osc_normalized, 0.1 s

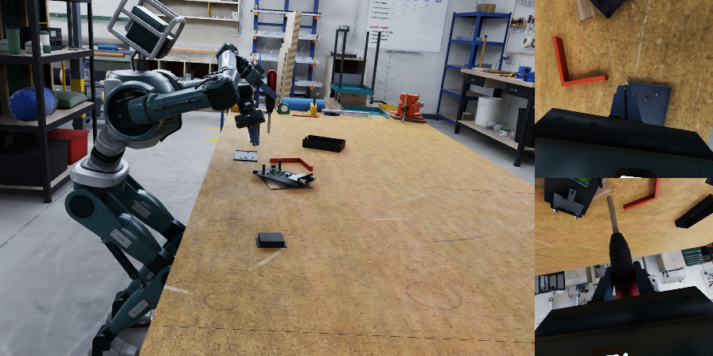R 486 -24 289, 78 13 -61, -16 99 1, 34. L 438 143 74, 28 -33 -90, -94 10 -33, 2. Base. Camera 413 -1718 511, 4 95 -30, 100 -2 6

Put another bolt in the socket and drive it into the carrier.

[-0.010, 0.044, -0.004, 0.000, 0.000, 0.000, 1.00, 0.026, -0.085, 0.035, -0.190, 0.088, 0.083, 1.00, 0.000, 0.000, 0.000]
